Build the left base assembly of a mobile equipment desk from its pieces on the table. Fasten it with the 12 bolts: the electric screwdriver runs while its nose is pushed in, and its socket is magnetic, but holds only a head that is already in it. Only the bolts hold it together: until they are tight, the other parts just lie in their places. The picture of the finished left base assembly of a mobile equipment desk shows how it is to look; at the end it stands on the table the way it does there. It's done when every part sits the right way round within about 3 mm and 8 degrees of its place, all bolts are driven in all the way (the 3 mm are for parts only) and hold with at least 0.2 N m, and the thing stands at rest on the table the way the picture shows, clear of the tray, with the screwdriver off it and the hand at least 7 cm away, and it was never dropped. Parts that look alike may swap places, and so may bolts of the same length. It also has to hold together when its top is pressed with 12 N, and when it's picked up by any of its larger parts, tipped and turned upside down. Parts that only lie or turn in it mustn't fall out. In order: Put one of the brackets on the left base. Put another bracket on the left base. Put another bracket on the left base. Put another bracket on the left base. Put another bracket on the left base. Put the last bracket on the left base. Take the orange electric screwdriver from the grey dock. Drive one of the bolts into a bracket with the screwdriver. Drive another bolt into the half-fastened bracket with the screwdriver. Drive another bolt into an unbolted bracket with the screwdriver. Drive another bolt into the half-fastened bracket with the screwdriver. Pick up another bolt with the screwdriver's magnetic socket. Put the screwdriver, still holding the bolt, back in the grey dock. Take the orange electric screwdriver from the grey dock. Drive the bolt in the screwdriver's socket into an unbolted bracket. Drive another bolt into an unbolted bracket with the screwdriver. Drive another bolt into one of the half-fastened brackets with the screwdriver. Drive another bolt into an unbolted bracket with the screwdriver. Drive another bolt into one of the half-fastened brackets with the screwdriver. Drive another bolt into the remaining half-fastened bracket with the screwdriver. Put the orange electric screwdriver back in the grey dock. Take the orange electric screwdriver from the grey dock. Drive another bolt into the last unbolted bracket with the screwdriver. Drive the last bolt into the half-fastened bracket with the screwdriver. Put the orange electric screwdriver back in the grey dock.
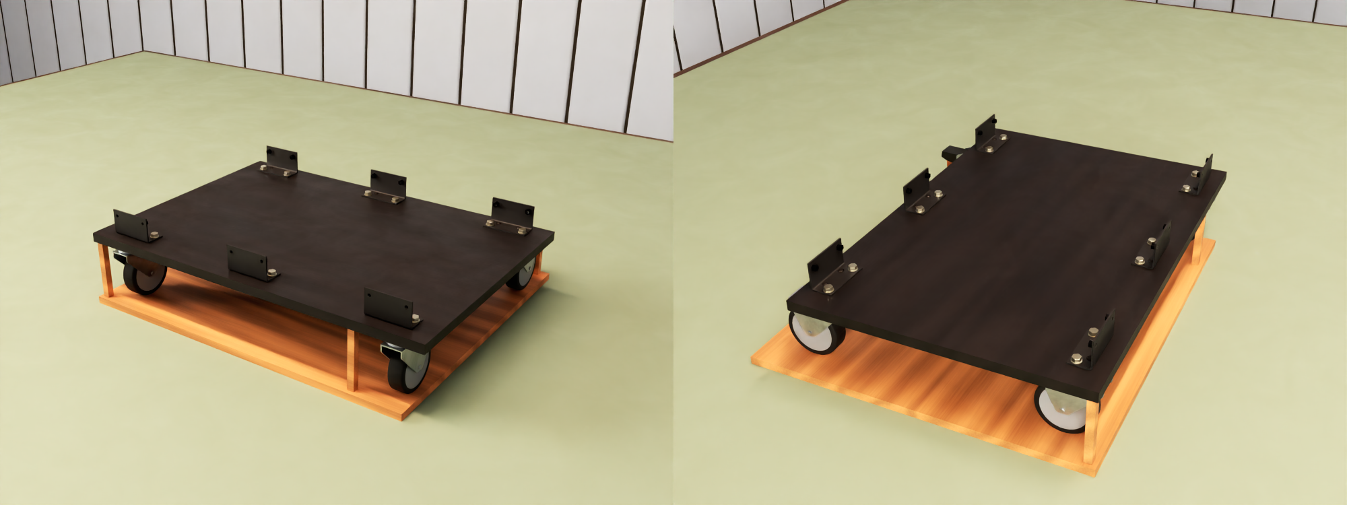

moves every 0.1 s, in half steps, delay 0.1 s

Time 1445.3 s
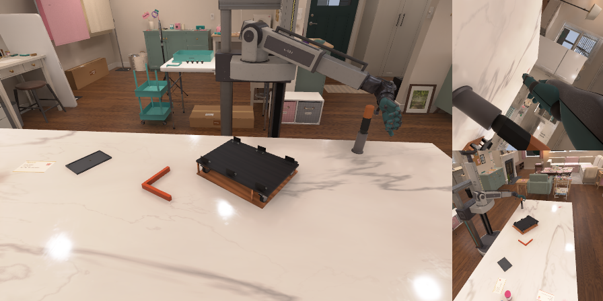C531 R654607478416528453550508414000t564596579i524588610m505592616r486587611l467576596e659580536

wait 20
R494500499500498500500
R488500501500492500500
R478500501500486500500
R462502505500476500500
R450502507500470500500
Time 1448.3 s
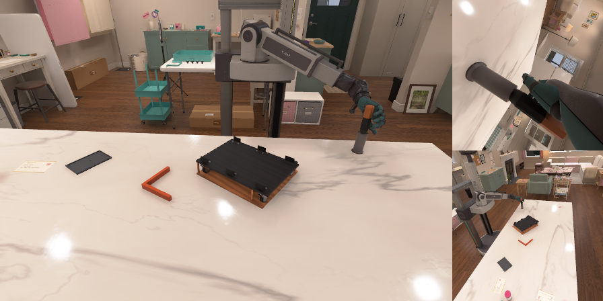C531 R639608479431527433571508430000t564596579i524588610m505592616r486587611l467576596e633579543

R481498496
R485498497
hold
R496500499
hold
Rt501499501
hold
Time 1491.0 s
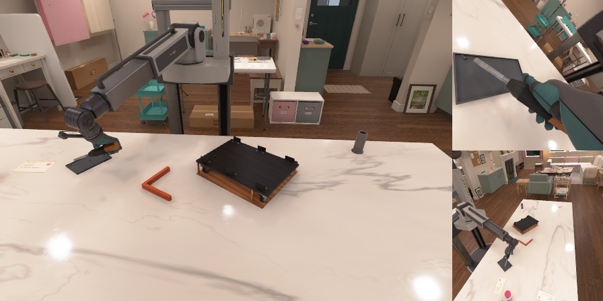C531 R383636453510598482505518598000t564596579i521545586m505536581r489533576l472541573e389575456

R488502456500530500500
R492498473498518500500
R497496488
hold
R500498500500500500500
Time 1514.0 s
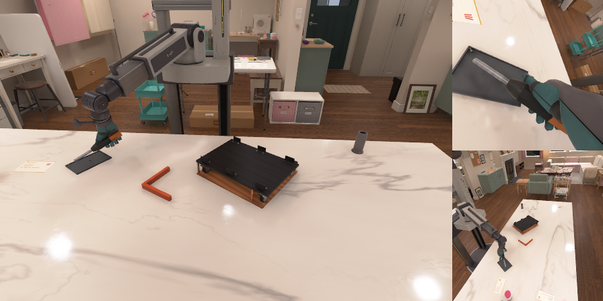C531 R381635471529591469458541581000t565596579i521544586m505536581r489532576l472541573e392570486

R505498478500518502500
R505500468500528502500
R505498460500534500500
R504498456502538500500
R500498455502538500500
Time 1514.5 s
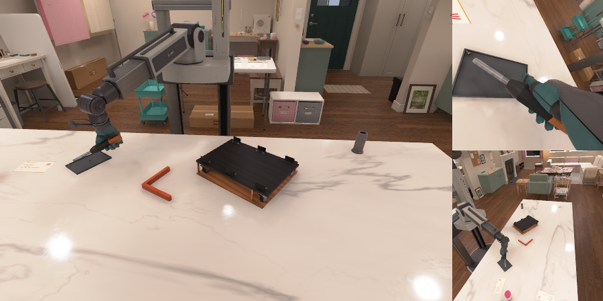C531 R382635461520591463482541590000t564596579i521544586m505536581r489532576l472541573e392571477

R496500454500536500500
R494502464500528500500
R498502480500518500500
R498500492500508500500
hold
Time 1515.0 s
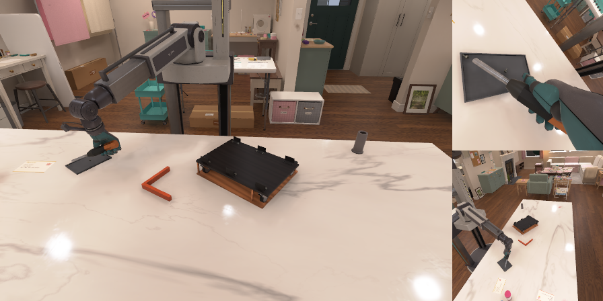C531 R382635454511591460502540591000t564596579i521544586m505536581r489532576l472541573e389572470

R500498500
hold
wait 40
R496502499
R489508498
R483514498
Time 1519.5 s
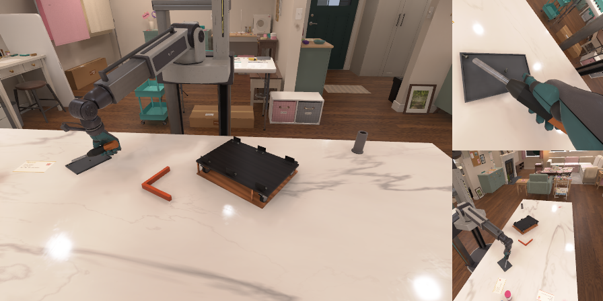C531 R381636453511591459502541591000t564596579i521544586m505536581r489532576l472541573e388572470

R483516498
R485512499
R489504498
R492500500
R494500499
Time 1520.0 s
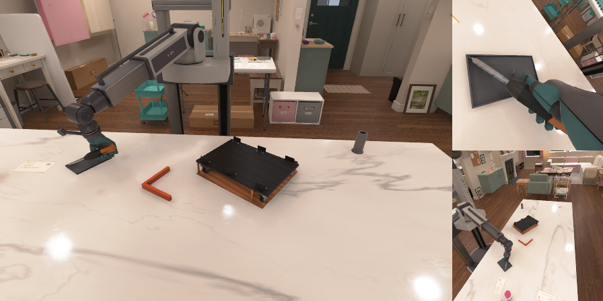C531 R377639453512591459502541591000t564596579i521544586m505536581r489532576l472541573e385575469

R495500507500496500500
R497498521500482500500
R495498534500470500500
R491500541500466500500
R487500544500462500500
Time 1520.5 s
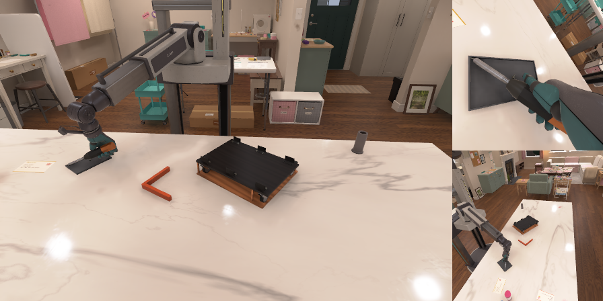C531 R377639457516591461491541591000t564597579i521544586m505536581r489532576l472541573e385575473

R486498546502460502500
R487498544502462500500
R486500536500468500500l501499498
R487500525500478502500
R490502510502488502500
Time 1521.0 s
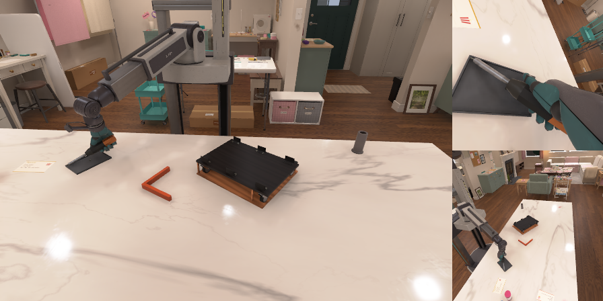C531 R374639469528591468463541583000t564597579i521544586m505536581r489532576l472541573e386575484

R494502501r500499494l500499498
R496504499
R493506497500500500500
R493506497
R493506497m500499494
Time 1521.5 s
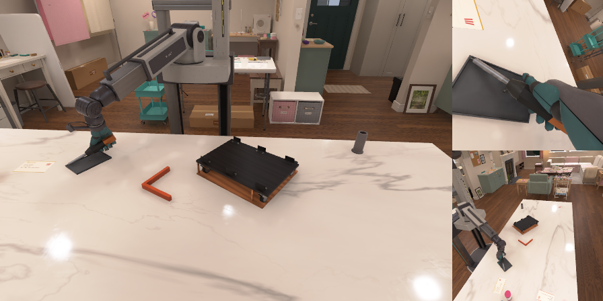C531 R373640471528591470458540581000t564597579i521544586m505536581r489532576l472540573e386575486

R493506495
R493504495i500498495
R493504495m500499493
hold
Ri500498494
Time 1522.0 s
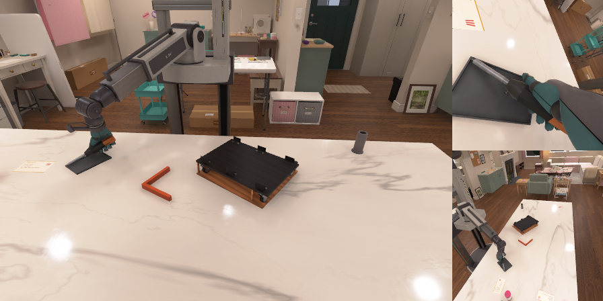C531 R372641471527591469457540581000t565596579i521544586m505535581r489532576l472540573e385576486

hold
R497502497
R499500496
R499500496
R502498498
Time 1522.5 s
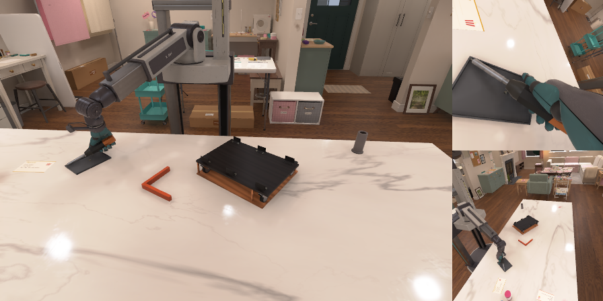C531 R372641471527591469458540581000t565596579i521543585m505535581r489532576l472540573e385576486

R502496500
R504494499
R507488503
R513484503
R518484500
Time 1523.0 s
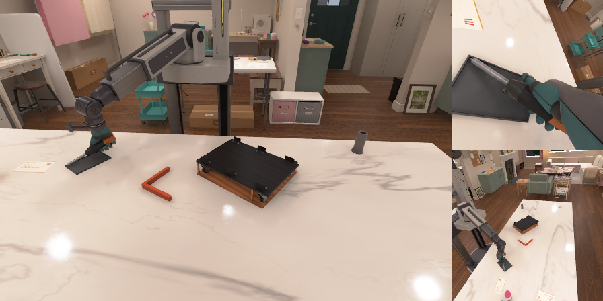C531 R373639472528591470458540581000t565596579i521543586m505535581r489532576l472540573e386575486

R524484497
R526482496
R524482497
R516488496
R508492498
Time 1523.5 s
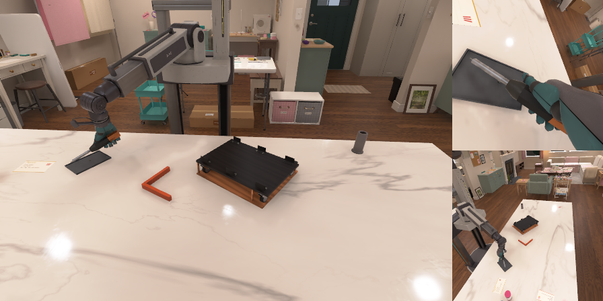C531 R380635471529591470458540581000t565596579i521543586m505535581r489532576l472540573e391571486

hold
hold
R500498500
hold
hold
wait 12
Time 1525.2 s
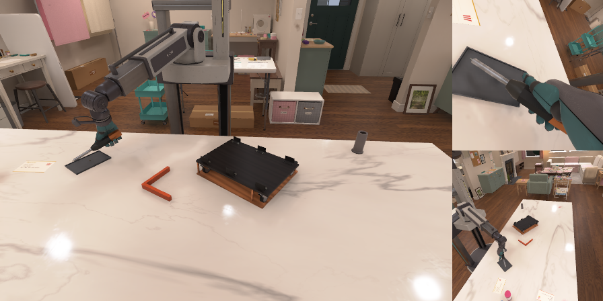C531 R381634471529591470458540581000t565596579i521543586m505535581r489532576l472540573e392570486

hold
hold
hold
hold
hold
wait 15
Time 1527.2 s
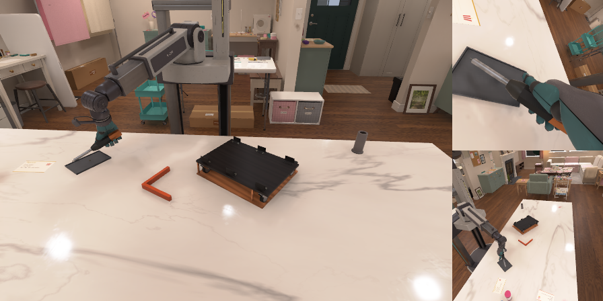C531 R381634471529591470458540581000t565596579i521543586m505535581r489532576l472540573e392570486

hold
hold
hold
hold
hold
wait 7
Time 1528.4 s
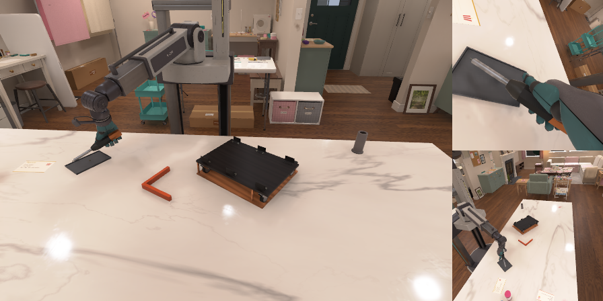C531 R381634471529591470458540581000t565596579i521543586m505535581r489532576l472540573e392570486

hold
hold
hold
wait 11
R502498500 B500499500
R506498499 B500498500
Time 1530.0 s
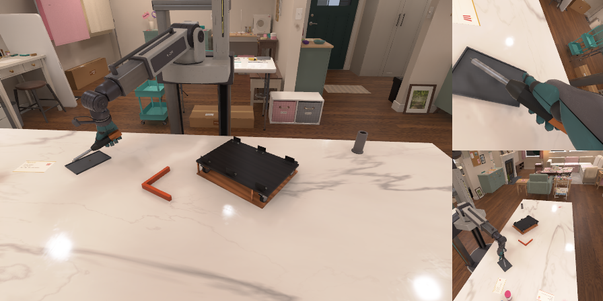C531 R381634471529591470458540581000t565596579i521543586m505535581r489532576l472540573e392570486

R508500498 B500496500
R510500498 B500495500
R512498497 B500493500
R516498498 B500492500
R518498498 B500491500
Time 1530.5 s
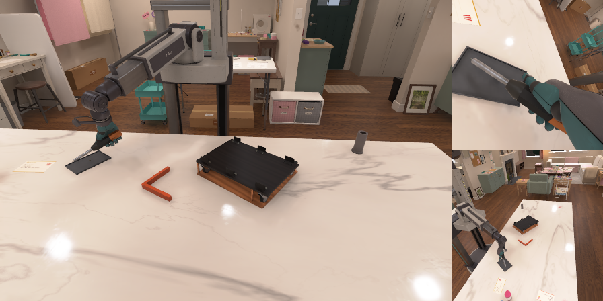C531 R381634471529591470458540581000t565596579i521543586m505535581r489532576l472540573e392570486

R520498498 B500490500
R522498497 B500489500
R524498497 B500487500
R526498496 B500486500
R526500496 B500486500
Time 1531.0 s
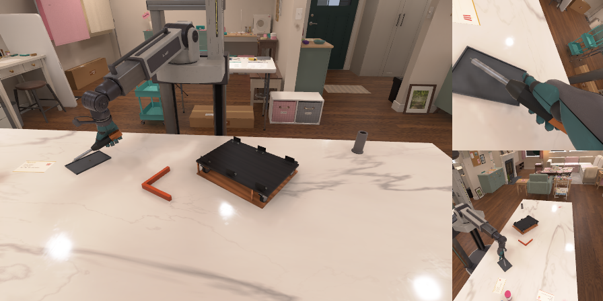C531 R381634471529591470458540581000t565596579i521543586m505535581r489532576l472540573e391570487

R528500498 B500485500
R530498497 B500484500
R530498495 B499484500
R532498495 B499484500
R534498496 B500484500
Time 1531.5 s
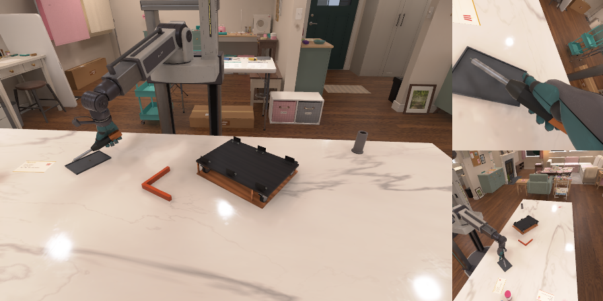C531 R381634471529591470458540581000t565596579i521543586m505535581r489532576l472540573e390570487

R532498497 B500483500
R532500497 B500483500
R532498497 B500484500
R532498495 B500484501
R532498495 B500484501
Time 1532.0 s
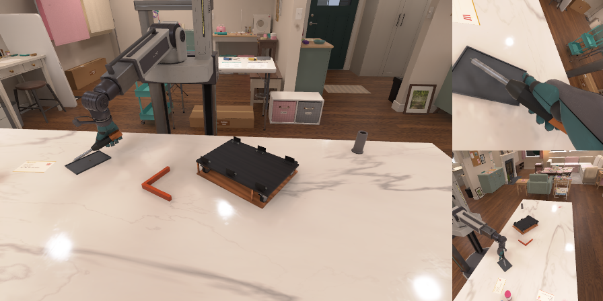C531 R381634471529591470458540581000t565596579i521543586m505535581r489532576l472540573e389570488

R530500497 B500484500
R528498498 B500485500
R526498496 B500486500
R524498497 B500487500
R524498497 B500487500
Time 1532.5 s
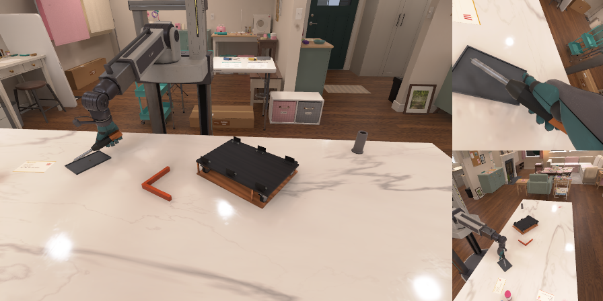C531 R382634471529591470458540581000t565596579i521543586m505535581r489532576l472540573e388570488

R522498497 B500488500
R518498498 B500490500
R516498498 B500491500
R516498498 B500492500
R512500497 B500494500
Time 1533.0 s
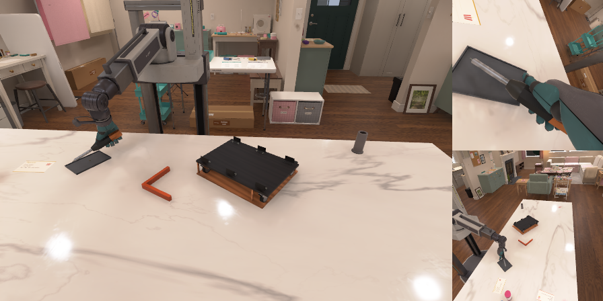C531 R381634471529591470458540581000t565596579i521543586m505535581r489532576l472540573e386570488

R510500498 B500495500
R508498498 B500496500
hold
hold
hold
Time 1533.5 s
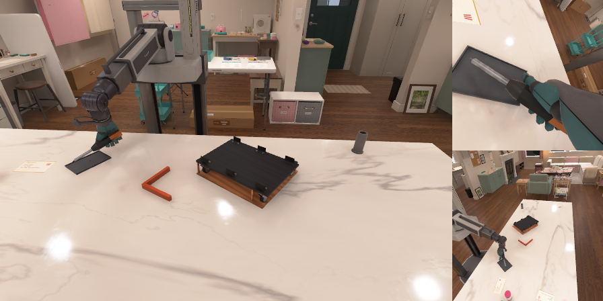C531 R381634471529591470458540581000t565596579i521543586m505535581r489532576l472540573e386570488

hold
hold
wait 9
R506492501
R515482501
R520472508502490498500
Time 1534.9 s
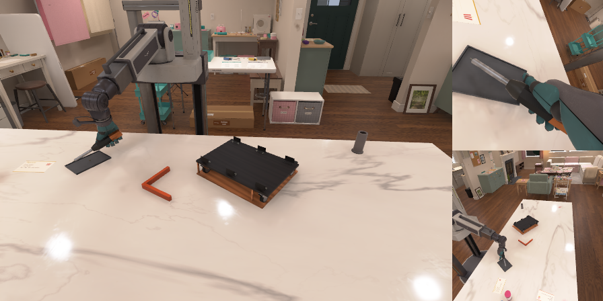C531 R382634471529591470458540581000t565596579i521543586m505535581r489532576l472540573e386569488

R520464518503476495500
R516462525507468494500
R511464528506466492500
R508466527506464492500
R506468525508462492500
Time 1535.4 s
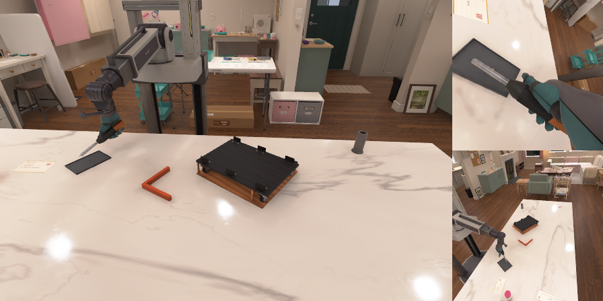C531 R387625476539590480443540572000t565596579i521543586m505535581r489532576l472540573e390562492

R507468523509462494500
R509470521509464496500
R510470516509464496500
R511470514509462496500
R513470511509464496500
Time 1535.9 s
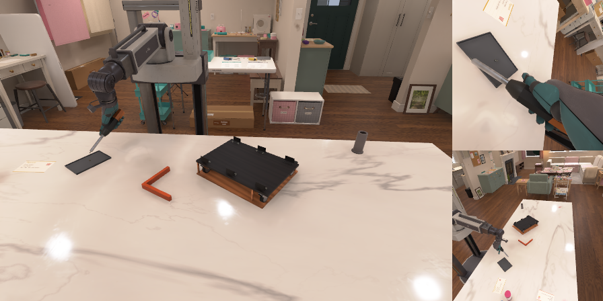C531 R390617483547588503424539552000t565596579i521543586m505535581r489532576l472540573e393556495

R514470507510464498500
R517472502510464498500
R518474500512464497500
R518474496510462500500
R517476494510462500500
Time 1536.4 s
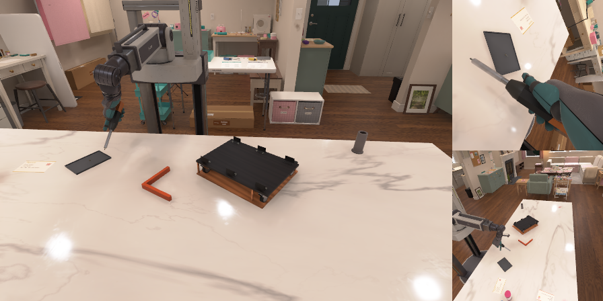C531 R394609486544586528411537526000t565596579i521543586m505535581r489532576l472540573e399551493

R521476491510464500500
R524476486511464502500
R527476482509464502500
R528476479509464502500
R530478477509464502500
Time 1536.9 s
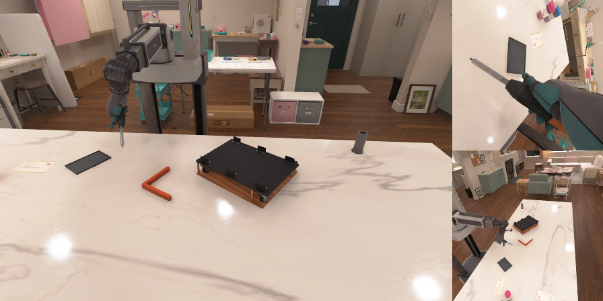C531 R400602484529582549406535497000t565596579i521543586m505535581r489532576l472540573e410547488

R533478472509462504500
R538478471509462504500
R542480470507464505500
R544480469507464505500
R546480467507464505500
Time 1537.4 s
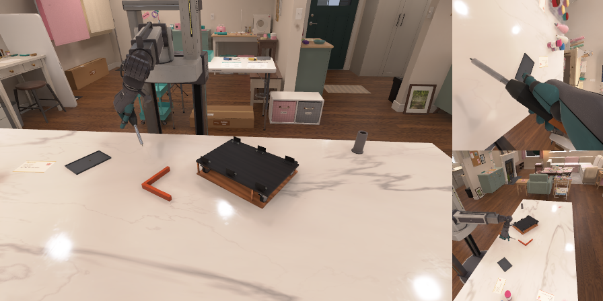C531 R410596478506578563411533467000t565596579i521543585m505535581r489532576l472540573e426544482

R547482465508464506500
R549484462506464507500
R552484459504464507500
R556484458504462507500
R560484458504462507500
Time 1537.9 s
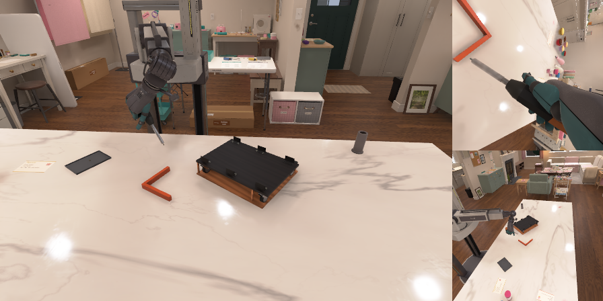C531 R422591468478572565425530441000t565596579i521543585m505535581r489532576l472540573e444543477

R562486459504464507500
R565486461504464507500
R567486462502462508500
R569488462502462508500
R569490462500464508500
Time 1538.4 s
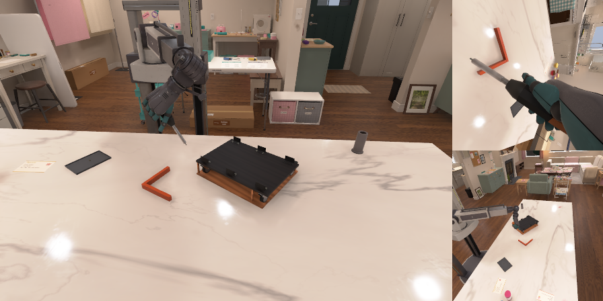C531 R440587457450566555448528419000t565596579i521543585m505535581r489532576l472540573e466543474

R569492462500464508500
R572492465500464508500
R574490467498462509500
R574488467498462509500
R573488469498464509500
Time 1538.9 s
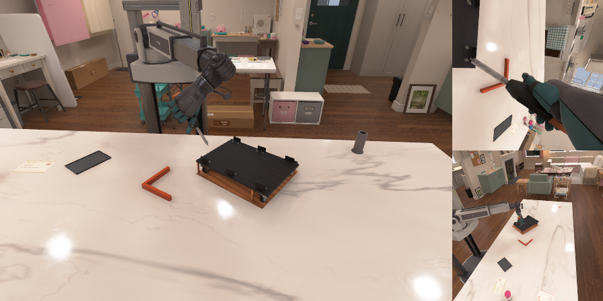C531 R459585446427559534476525406000t565596579i521543585m505535580r489532576l472540573e486544476

R573490469495464507500
R577492470495462507500
R580494472495462507500
R578498474495462507500
R579502478493462506500
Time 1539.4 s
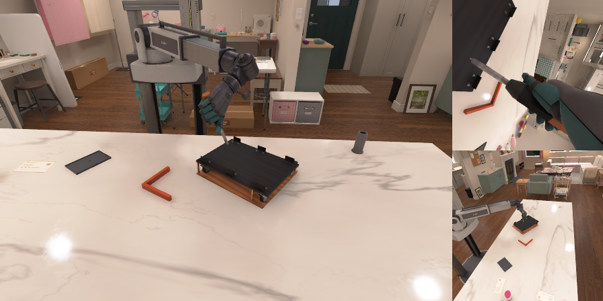C531 R483582436414551502511521403000t565596579i521543585m505535580r489532576l472540573e506546481

R582502481493462506500
R581498479493462506500
R577496478493462506500
R573498479493462504500
R570498484493462504500
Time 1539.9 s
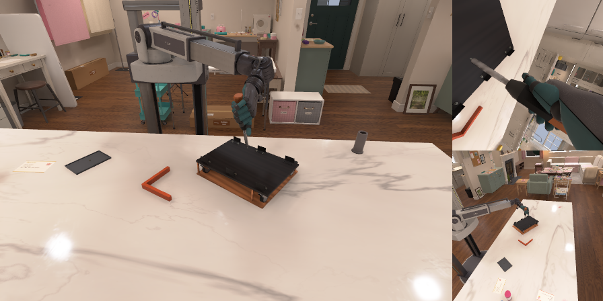C531 R504582430415544472539518410000t565596579i521543585m505535580r489532576l472540573e516549486

R571498488491462504500
R568500493490462502500
R564502494492462502500
R559502497492462502500
R557502499490460500500
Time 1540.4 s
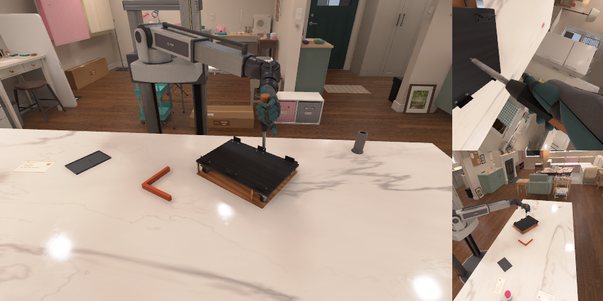C531 R524581426428537441567515427000t565596579i521543585m505535580r489532576l472540573e522553491

R555502500490460500500
R551502501490462500500
R539504501491468498500
R527506502495474497500
R519504502498478498500
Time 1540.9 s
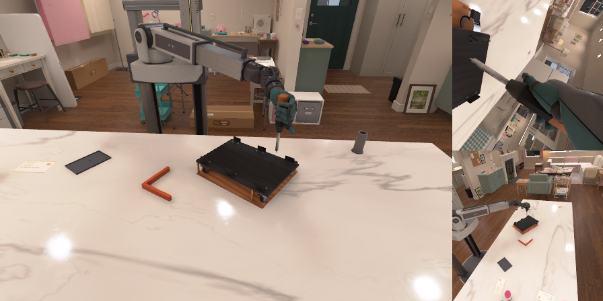C531 R541582426452528417587510452000t565596579i521543585m505535580r489532576l472540573e521558496

R518502498496480499500
R522506497496482499500
R528512498498484498500
R524512499498488498500
R514508499
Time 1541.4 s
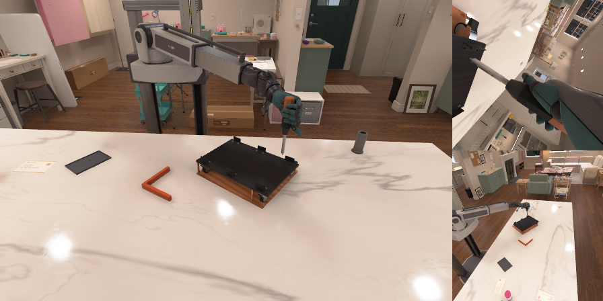C531 R549584426467524409594509468000t565596579i521543585m505535580r489532576l472540573e519561496

R506504499
hold
hold
hold
R498498498503500497500
hold
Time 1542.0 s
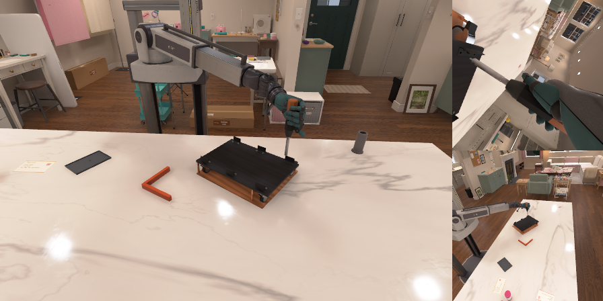C531 R551585426469523408595508470000t565596579i521543585m505535580r489532576l472540573e521563496

hold
hold
hold
hold
hold
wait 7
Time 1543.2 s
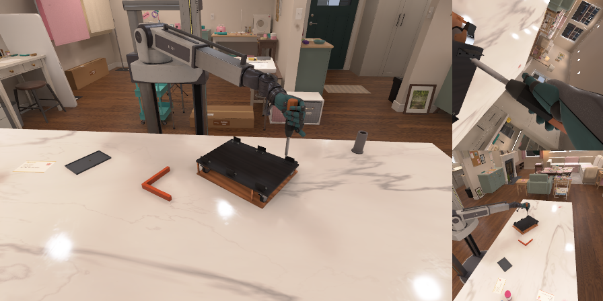C531 R551585426470525408595507471000t565596579i521543585m505535580r489532576l472540573e520563495

hold
hold
hold
hold
hold
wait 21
